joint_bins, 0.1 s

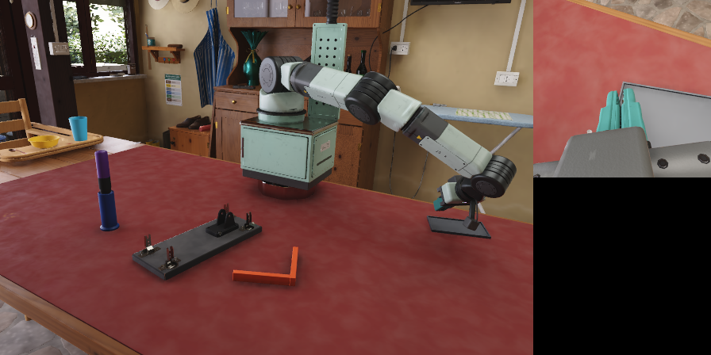R joints -61 90 45 46 -14 91 -132, 16 488 824, -61 -47 -64, -61 79 0, 6. Camera 1125 572 1240, -82 -47 -33, -51 86 2

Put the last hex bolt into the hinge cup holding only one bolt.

141 118 125 153 126 113 130 0
